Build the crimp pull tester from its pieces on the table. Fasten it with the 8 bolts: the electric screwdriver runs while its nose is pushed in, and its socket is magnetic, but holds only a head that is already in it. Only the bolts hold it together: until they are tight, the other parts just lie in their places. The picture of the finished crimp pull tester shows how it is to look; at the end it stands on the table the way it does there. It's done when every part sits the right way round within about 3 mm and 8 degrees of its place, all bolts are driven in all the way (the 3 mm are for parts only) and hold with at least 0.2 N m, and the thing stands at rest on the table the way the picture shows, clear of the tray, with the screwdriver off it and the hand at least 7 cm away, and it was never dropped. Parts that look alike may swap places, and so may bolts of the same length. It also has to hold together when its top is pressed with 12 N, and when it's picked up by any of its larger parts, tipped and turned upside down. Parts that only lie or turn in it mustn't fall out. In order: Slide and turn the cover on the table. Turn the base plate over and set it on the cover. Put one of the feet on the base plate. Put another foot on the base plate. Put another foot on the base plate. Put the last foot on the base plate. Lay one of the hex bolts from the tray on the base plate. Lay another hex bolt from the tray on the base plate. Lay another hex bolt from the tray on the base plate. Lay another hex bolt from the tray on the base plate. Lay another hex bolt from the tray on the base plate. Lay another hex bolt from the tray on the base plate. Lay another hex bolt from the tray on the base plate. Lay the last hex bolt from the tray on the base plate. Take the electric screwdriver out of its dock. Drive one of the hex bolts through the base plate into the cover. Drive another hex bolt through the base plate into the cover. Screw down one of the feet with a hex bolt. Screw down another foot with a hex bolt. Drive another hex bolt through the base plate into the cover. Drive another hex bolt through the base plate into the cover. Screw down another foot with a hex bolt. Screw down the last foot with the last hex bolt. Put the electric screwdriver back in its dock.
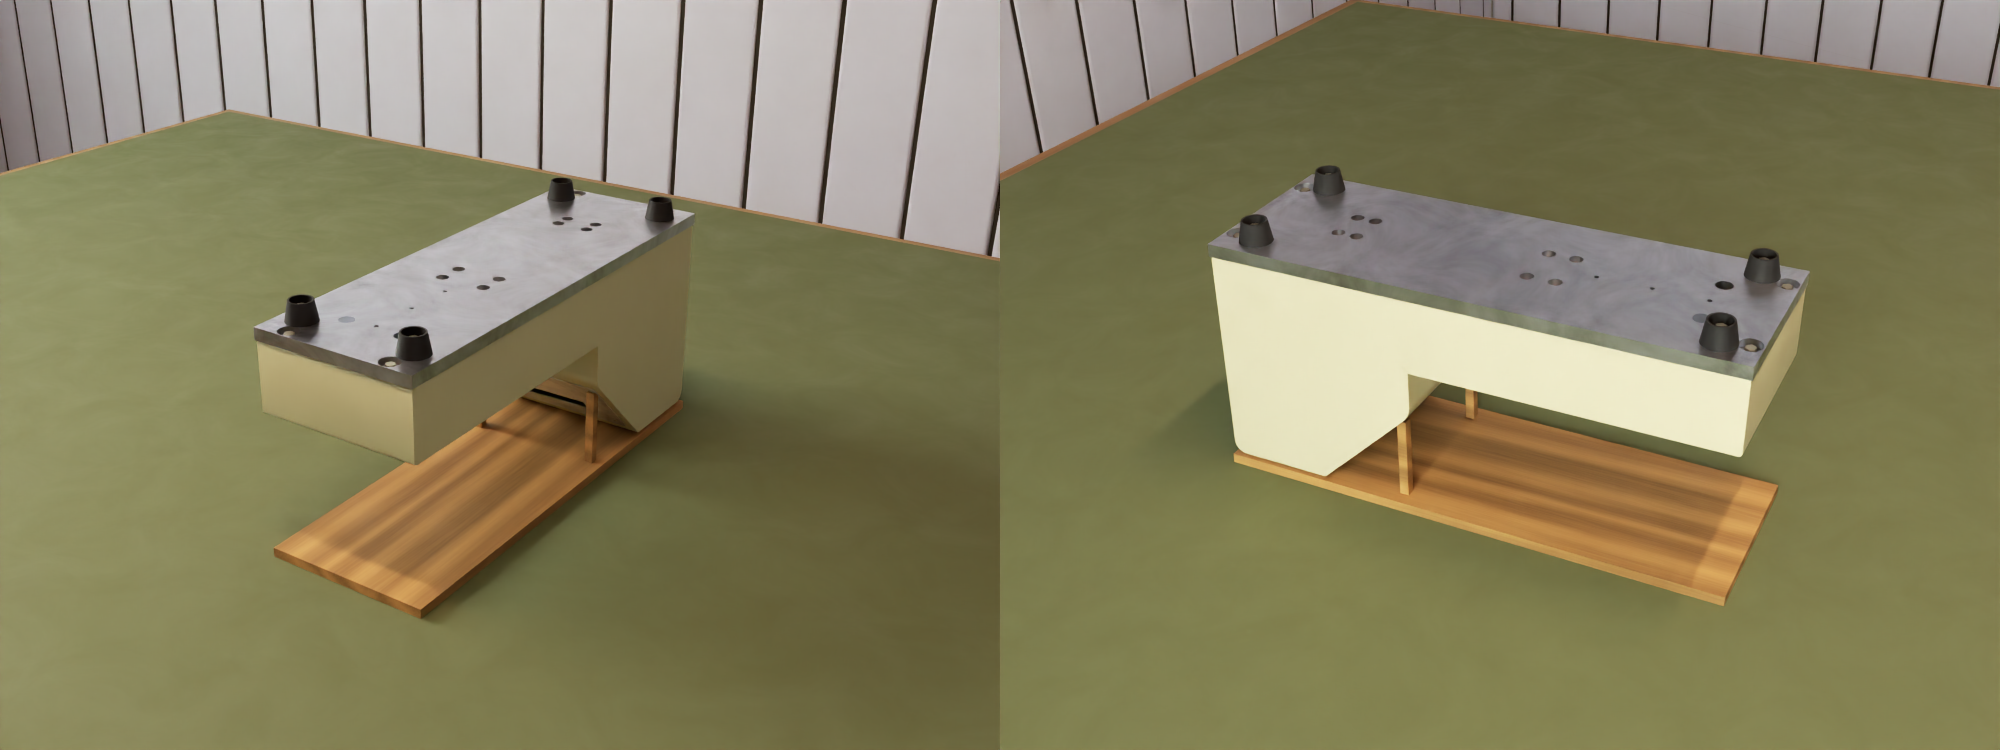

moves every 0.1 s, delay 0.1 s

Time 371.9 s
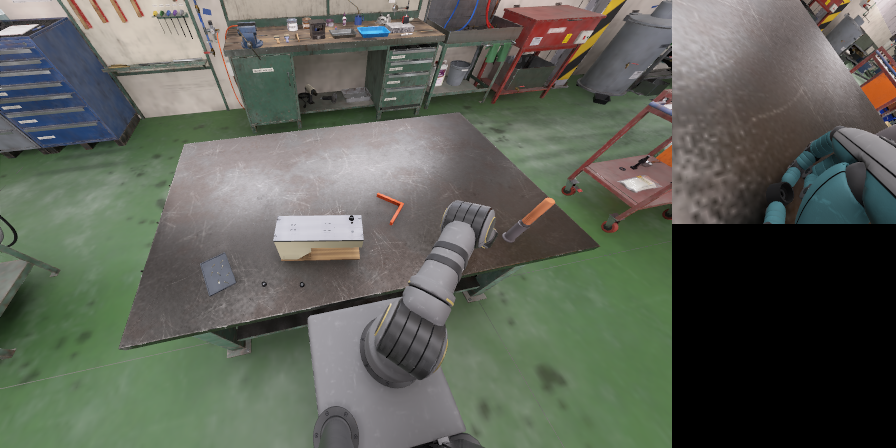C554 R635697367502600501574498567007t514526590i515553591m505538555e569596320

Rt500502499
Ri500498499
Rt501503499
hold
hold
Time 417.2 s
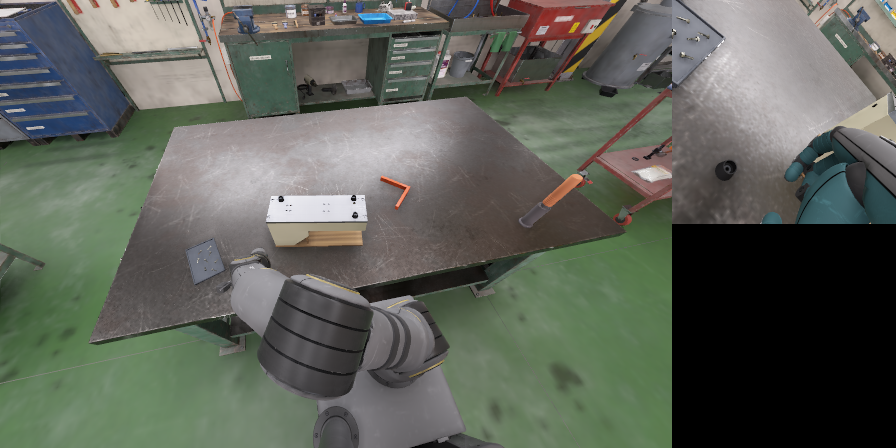C554 R446658324502600501480499598019t513518590i514562592m505536562e495558261

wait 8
R499501501
R492507504
R483516507
R476523510
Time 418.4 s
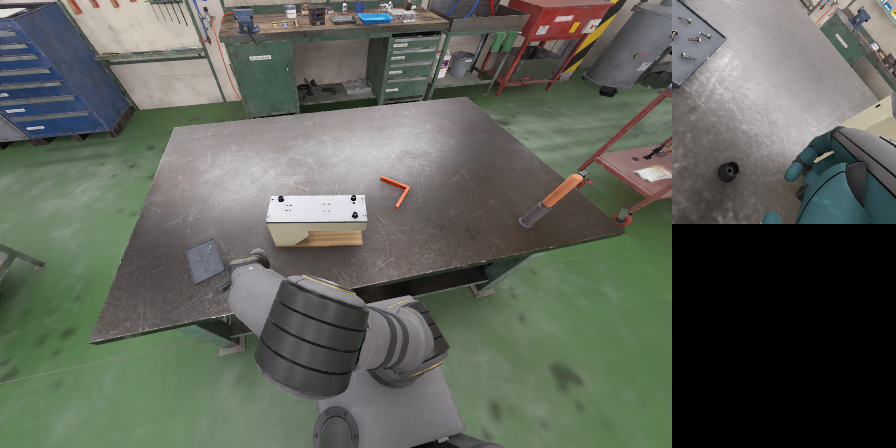C554 R445659325502600501480499598019t513518590i514562592m505536562e494558261

R474527510
R481527508
R489525504
R497517502
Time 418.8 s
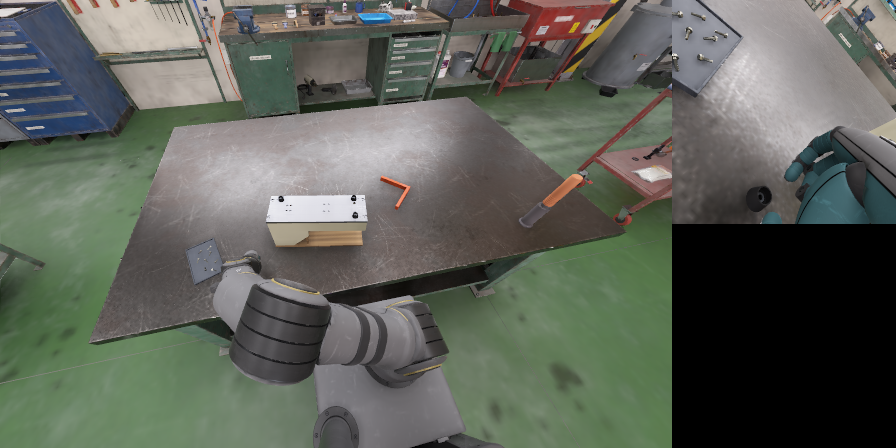C554 R437668327502600501480499598019t513518590i514562592m505536562e486566264

hold
hold
hold
hold
hold
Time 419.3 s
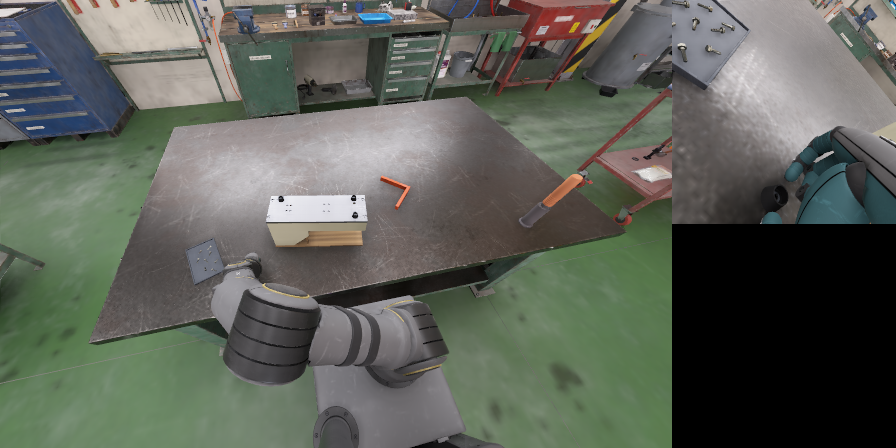C554 R437671328501600501480499598019t513518590i514562592m505536562e483569264

R500500500
R500501499
R499502499
R500502499
R500502500
R501502500
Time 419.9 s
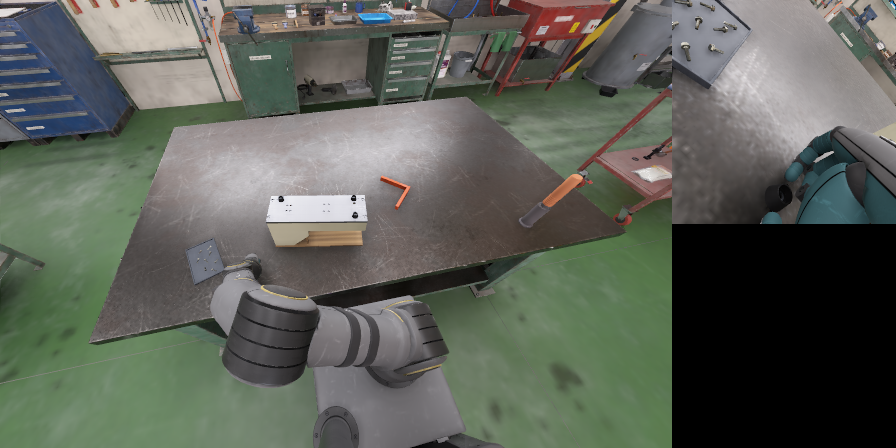C554 R436672327502600501480499598019t513518590i514562592m505536562e482569263

R500502501
R500502501
R500503501
R501499500
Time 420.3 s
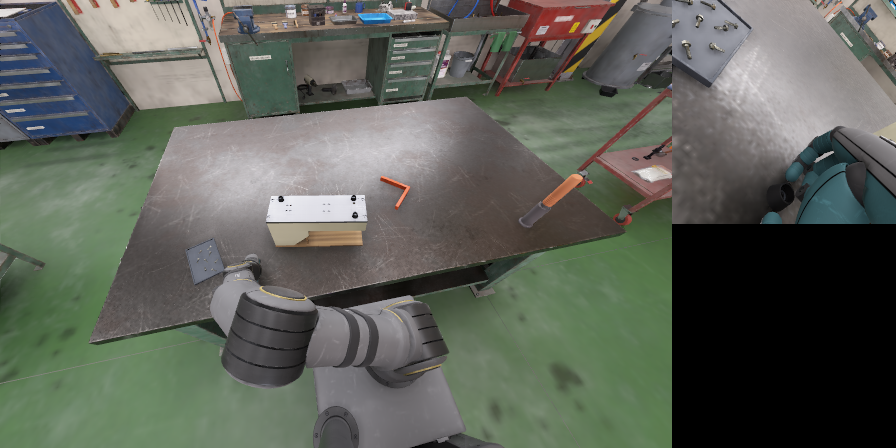C554 R436673327501600501480499598019t513518590i514561591m505536562e482570263

R500499500
hold
hold
hold
hold
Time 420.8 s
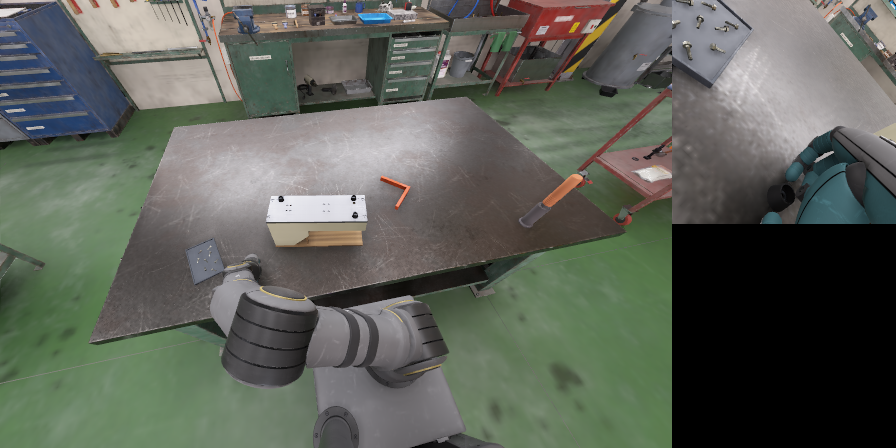C554 R436672327501600501480499598018t514518590i514561591m505536562e482570263

Rt501502500i500498500
R501499501
R502499501t500503499i500497499m500500498
Rt500503499i500497499m500500497
Rt500503499
Ri500498500m500500497
Rt500502500i500498500m500500497
Rt500502500i500498500
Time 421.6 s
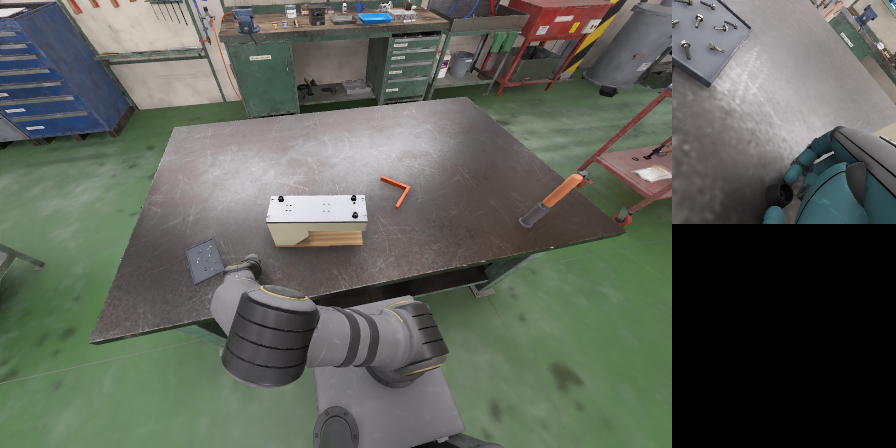C554 R436672327501600501480499598013t514522589i514558591m505536559e482570263

Ri500498499m500500498
Rt500502500i500498500m500501498
Ri500498500
Rt500502500i500498500
Ri500498500
Rt500502500i500498500
Rt501502500
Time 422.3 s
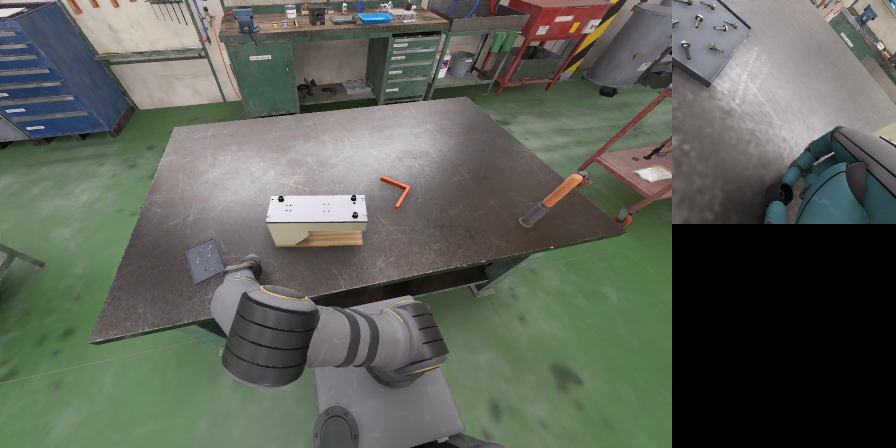C554 R436672327501600501480499598007t514526589i515553590m505538555e482570263

Rt501502500i500498500
hold
Rt500502499
Ri500498499
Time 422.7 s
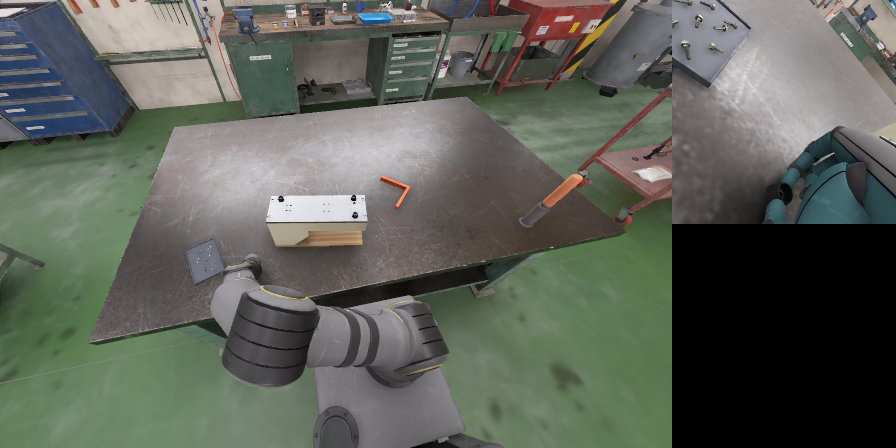C554 R436672327501600501480499598006t515526590i515553591m505538555e482570263

Rt500503499
hold
hold
Ri500497499
R501496500t500502500i500498500
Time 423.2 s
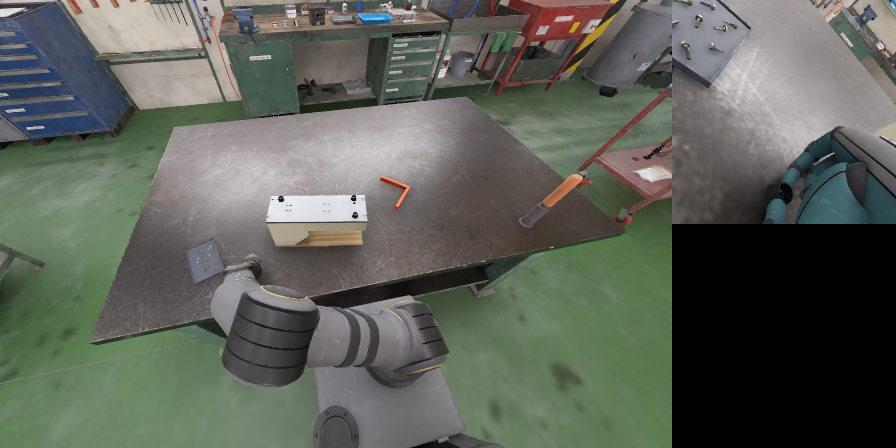C554 R436672327501600501480499598006t514527590i515553591m505538555e482570263

R501488500t500501500
R501481501m500499501
R501478501m500499502
R501481501
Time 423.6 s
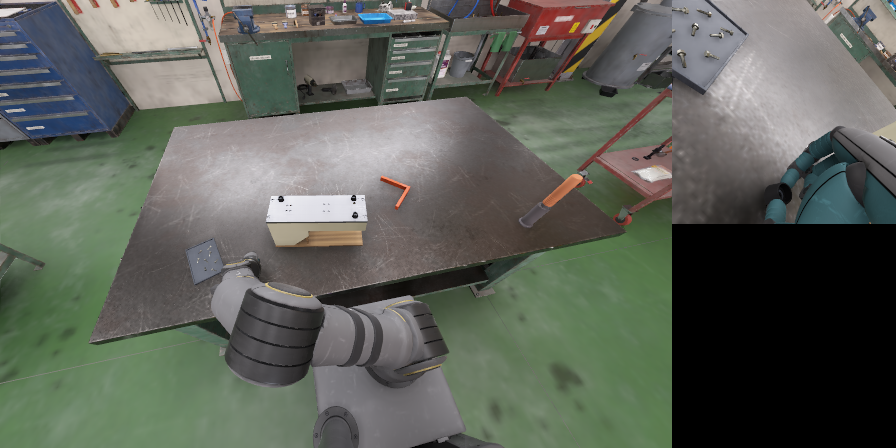C554 R437668327501600501480499598005t514527590i515552591m505537556e485566264

hold
Rm500500501
Rm500500501
hold
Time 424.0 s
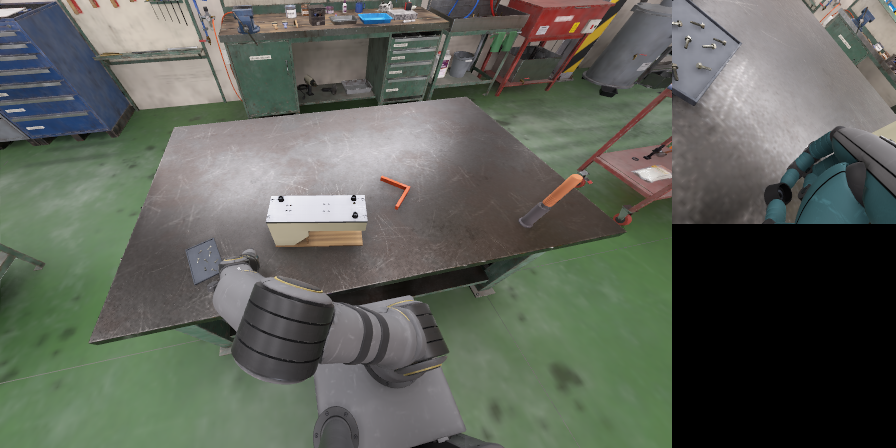C554 R437665327502600501480499598005t514527590i515552591m505536558e486565264

Rm500500501
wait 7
R501498501
R503489502
R505478504
R506463506
R507452508
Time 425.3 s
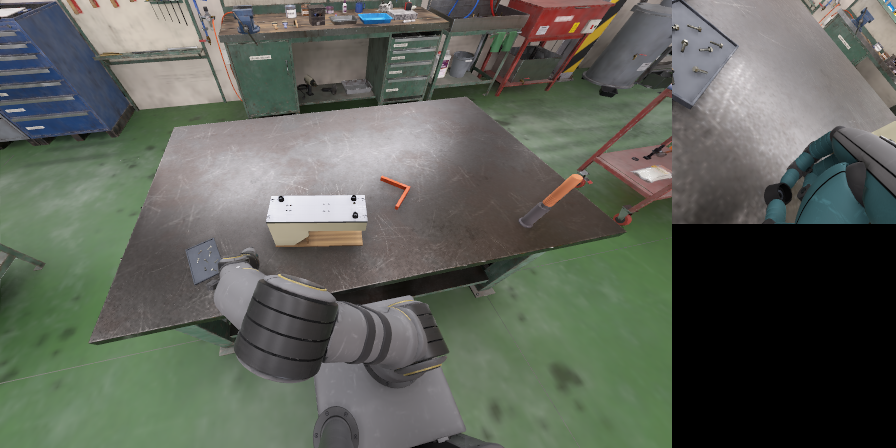C554 R437662328501600501480499598005t514527590i515552591m505536558e488563264

R508445510
R509441512
R510441515500500500500
R512443518
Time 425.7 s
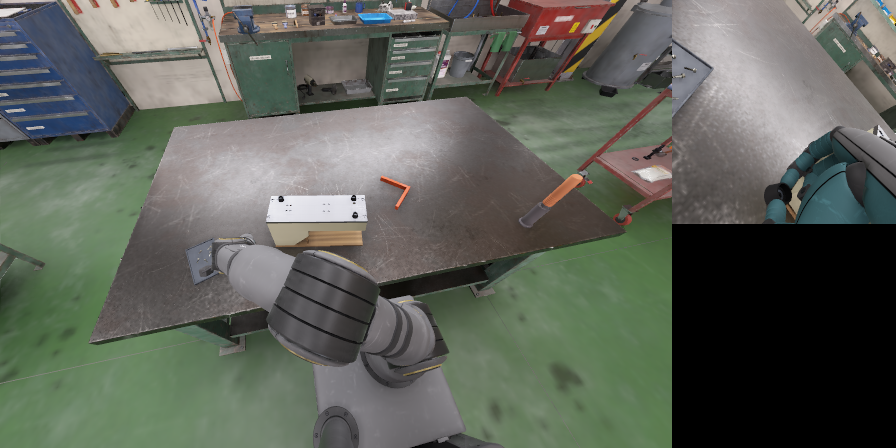C554 R440643331501600501480499598005t514527590i515552591m505536558e502553268

R517448523
R522455529
R527470537
R532486544
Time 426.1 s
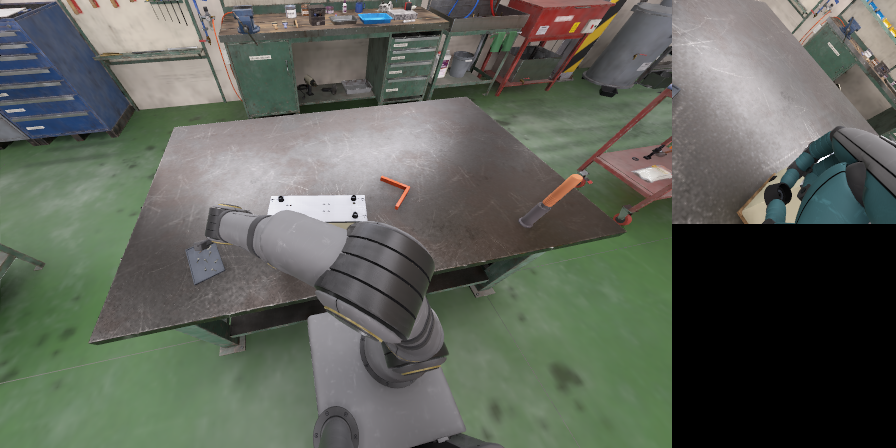C554 R444628337501600501480499598005t514527590i515552591m505536558e510550271

R533499547
R531507545
R523514533
R515518521
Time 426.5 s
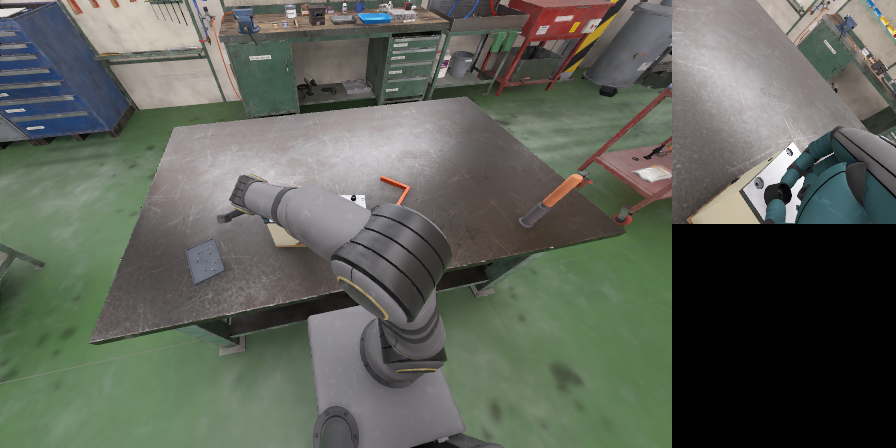C554 R454626351501600501480499598005t514527590i515552591m505536558e512549275

R508515510
hold
hold
hold
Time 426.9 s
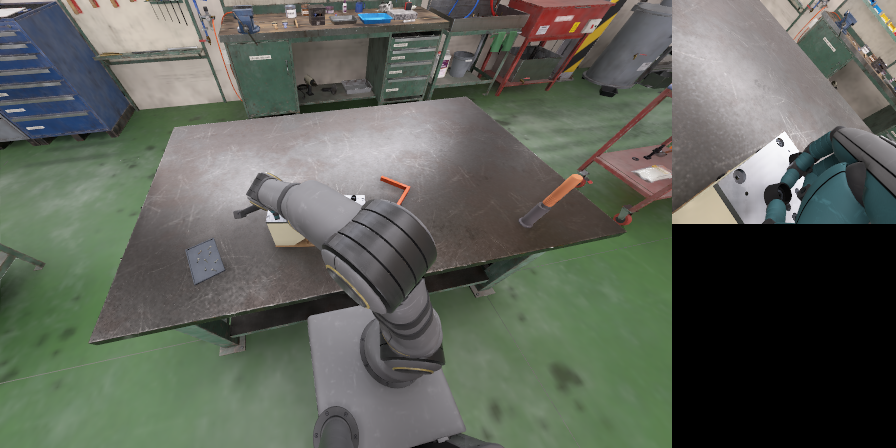C554 R458631356501600501480499598005t514527590i515552591m505536558e510550277

hold
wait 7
R501504500
R501508500
R501511501
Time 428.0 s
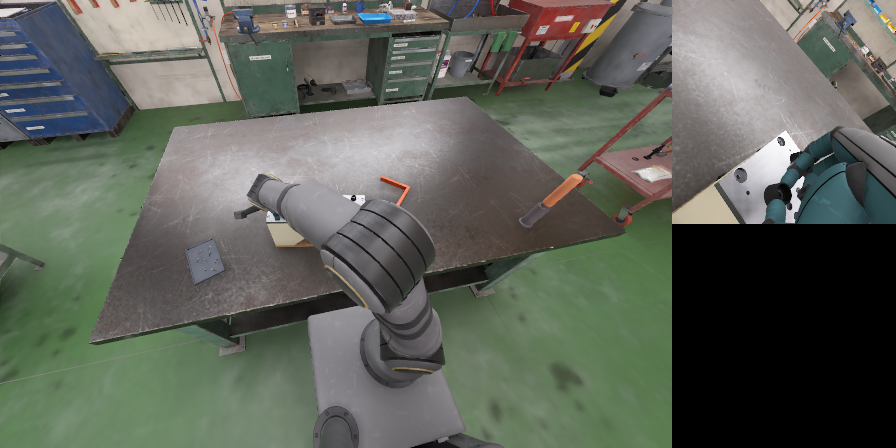C554 R458632356501600501480499598005t514527590i515552591m505536558e509550277

R501511501
R500508501
hold
hold
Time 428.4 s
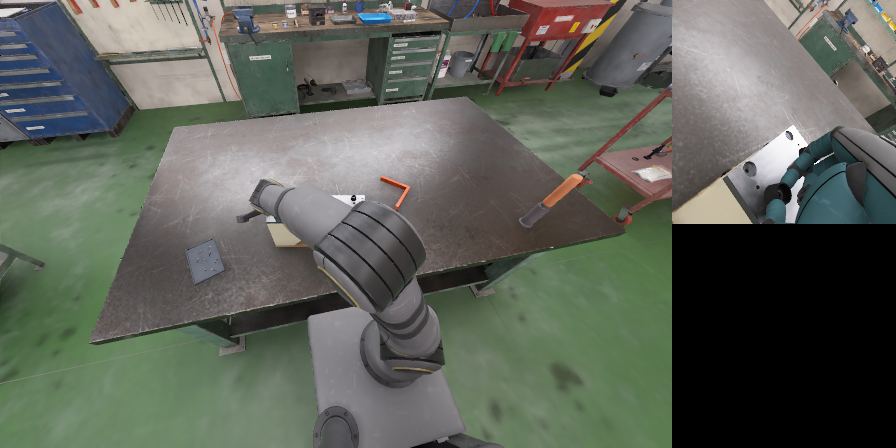C554 R458635356501600501480499598005t514527590i515552591m505536558e508551277

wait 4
R501500501
R501501501
R501502501
R501503501
R501503500
